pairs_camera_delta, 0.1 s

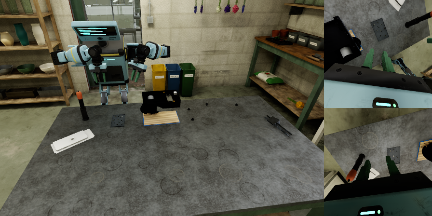R -440 -196 1356, 1 86 52, 99 -8 11, 45. L -194 -200 1322, -33 90 28, -84 -42 34, 24. Base. Camera 1593, 0 -84 -54

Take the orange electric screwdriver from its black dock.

R: position x=+0 y=+0 z=+0 rotation rx=+0.0 ry=+0.0 rz=+0.1 | L: position x=+0 y=+0 z=+0 | base forward=+0 left=+0 turn_left=+0.0
